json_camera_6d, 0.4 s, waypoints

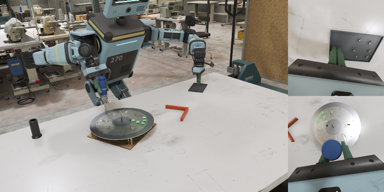R -200 -30 1266, 39 92 -1, -74 30 -60, 34. L 375 -88 1761, 6 92 38, -52 36 -78, 2. Base. Camera 645, -6 -92 -39
{"right": {"position": [-0.200, -0.030, 1.266], "rotation": [0.552, -0.242, -0.798, -0.739, 0.303, -0.602], "gripper": 0.034}, "left": {"position": [0.375, -0.088, 1.761], "rotation": [0.855, 0.153, -0.496, -0.516, 0.358, -0.778], "gripper": 0.002}, "base": [0.000, 0.000, 0.000]}

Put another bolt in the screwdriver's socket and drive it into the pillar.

{"right": {"position": [-0.200, -0.026, 1.267], "rotation": [0.551, -0.238, -0.800, -0.740, 0.304, -0.600], "gripper": 0.000}, "left": {"position": [0.375, -0.088, 1.760], "rotation": [0.855, 0.154, -0.496, -0.516, 0.358, -0.778], "gripper": 0.000}, "base": [0.000, 0.000, 0.000]}
